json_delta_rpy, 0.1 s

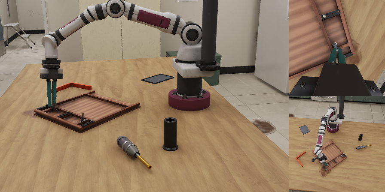R 551 -14 797, 7 22 -97, 95 29 13, 5. Camera 360 1285 1254, -13 -94 -33, -99 14 -2

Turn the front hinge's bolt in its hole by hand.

{"arm": {"rotation": {"roll": -0.2, "pitch": -0.2, "yaw": 0.9}, "grip": 0.00}}
